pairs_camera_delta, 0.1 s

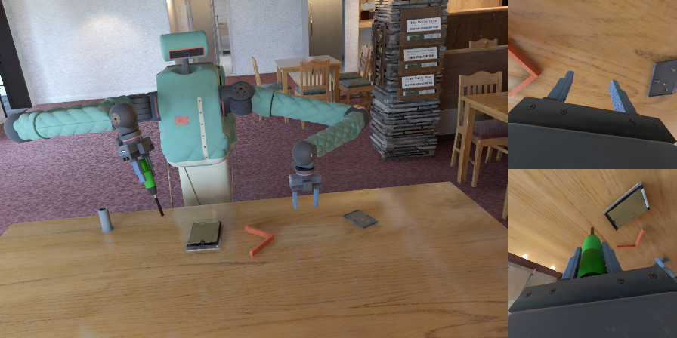R -354 23 1365, 31 92 23, 45 -35 82, 35. L 196 133 1546, 7 92 38, 99 -11 7, 66. Base. Camera 828, -8 -92 -38

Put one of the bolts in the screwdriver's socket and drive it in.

R: position x=+46 y=+8 z=-6 rotation rx=-1.3 ry=+1.0 rz=-2.2 grip=-34 | L: position x=+41 y=-3 z=+4 rotation rx=-1.4 ry=-17.1 rz=-7.0 grip=-5 | base forward=+0 left=+0 turn_left=+0.0
